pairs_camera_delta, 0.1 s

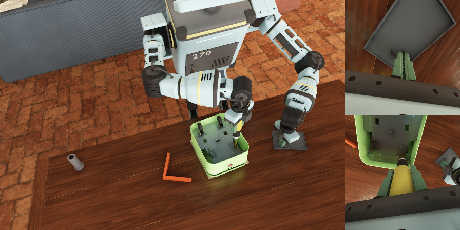R 258 46 1026, 13 62 77, 72 -59 36, 36. L 518 134 1219, 13 63 77, 35 69 -63, 2. Base. Camera 1862, -13 -63 -77

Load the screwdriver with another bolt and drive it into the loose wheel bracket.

R: position x=+1 y=+0 z=+2 rotation rx=-0.2 ry=+0.0 rz=+0.0 grip=-10 | L: position x=+1 y=+1 z=+2 rotation rx=+0.1 ry=+0.1 rz=+0.1 grip=-2 | base forward=+0 left=+0 turn_left=+0.0
